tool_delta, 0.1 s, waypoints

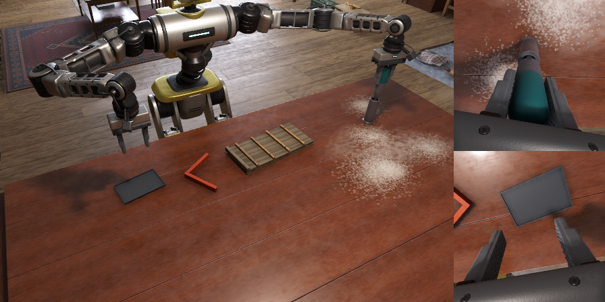R -282 697 843, 1 100 0, -90 1 -43, 60. L 585 682 1211, 0 100 0, -97 0 -25, 34. Base. Camera 880, 0 65 76, 100 1 0

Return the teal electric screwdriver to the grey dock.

R500500500501500499500 L500500512500500499467 B500500500
